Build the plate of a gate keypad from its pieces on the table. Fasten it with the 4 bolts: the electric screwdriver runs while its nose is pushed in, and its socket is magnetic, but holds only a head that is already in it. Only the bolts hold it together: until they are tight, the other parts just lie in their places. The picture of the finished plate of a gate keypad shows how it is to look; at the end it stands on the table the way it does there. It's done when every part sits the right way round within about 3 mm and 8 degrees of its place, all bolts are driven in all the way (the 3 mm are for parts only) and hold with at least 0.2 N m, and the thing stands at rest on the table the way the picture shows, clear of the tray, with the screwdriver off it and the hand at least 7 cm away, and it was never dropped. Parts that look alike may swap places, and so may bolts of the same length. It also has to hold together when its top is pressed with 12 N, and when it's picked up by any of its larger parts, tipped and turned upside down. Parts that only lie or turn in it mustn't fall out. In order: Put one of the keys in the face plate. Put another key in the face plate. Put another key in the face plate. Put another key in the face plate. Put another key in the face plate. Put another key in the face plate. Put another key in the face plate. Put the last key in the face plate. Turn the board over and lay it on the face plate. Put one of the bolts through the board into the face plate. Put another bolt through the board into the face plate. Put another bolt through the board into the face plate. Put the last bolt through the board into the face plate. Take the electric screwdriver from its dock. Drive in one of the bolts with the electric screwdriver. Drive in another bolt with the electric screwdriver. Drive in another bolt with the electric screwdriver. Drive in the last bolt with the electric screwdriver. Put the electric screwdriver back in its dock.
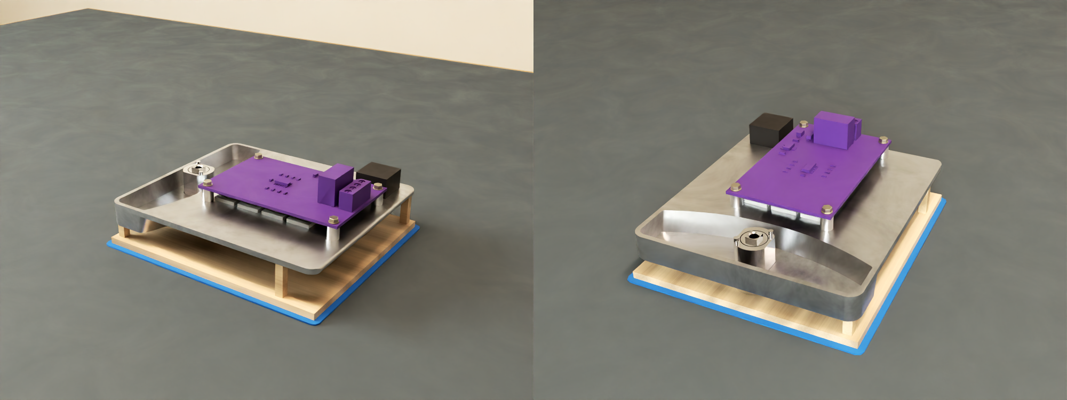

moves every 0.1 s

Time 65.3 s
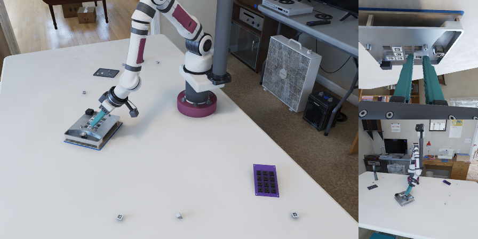C534 R421659478438578512467489406016

R498509501498500497500
R498509501
R499507499
R500504498
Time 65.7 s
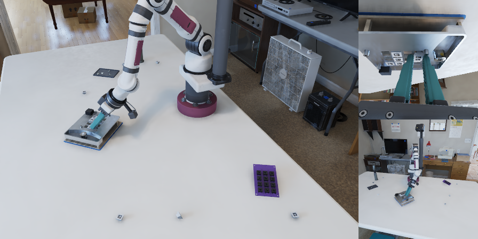C534 R421662478441580511467489406016

R500503499
R500501501
R500501501
R500501502
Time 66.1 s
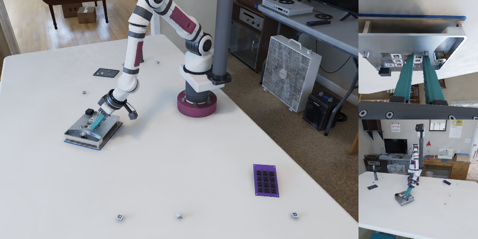C534 R421663478441580511467488406016

R500501502
R499501502
R499501502501500500514
R499501502501500500505
